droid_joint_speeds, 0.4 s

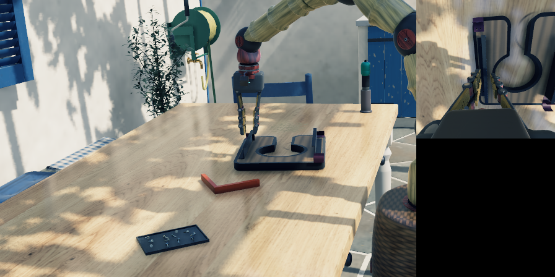R joints 28 17 27 73 2 60 51, 614 -294 99, 5 1 -100, -98 -18 -5, 25. Torso joints 18. Base. Camera 20 1516 591, 36 -89 -26, -93 -36 -8

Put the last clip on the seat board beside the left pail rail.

[0.00, -0.01, -0.01, 0.00, 0.00, 0.03, 0.00, 0.81, 0.000, 0.000, 0.000, 0.000]
